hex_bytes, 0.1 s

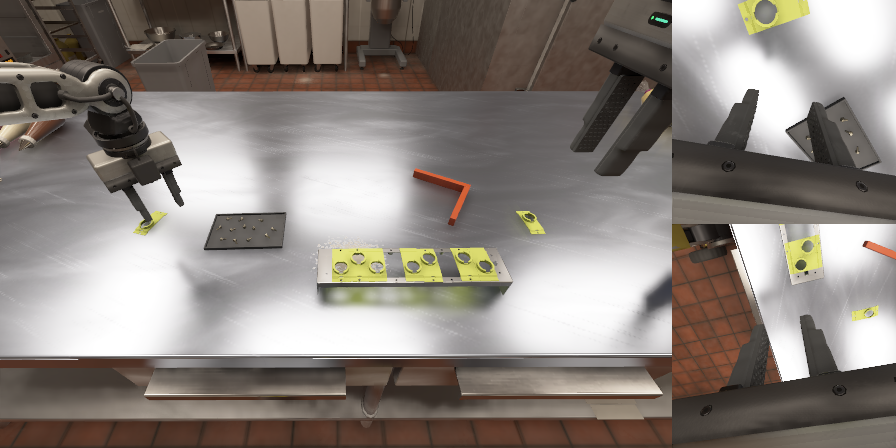R 256 153 254, 0 100 0, -1 0 100, 31. L -317 359 407, 0 100 0, 72 0 69, 48. Base. Head 0 45. Camera 435, 0 71 71, 100 0 0

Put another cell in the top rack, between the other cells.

800800800800800800B748E97BD81E80A805662912800800800800800
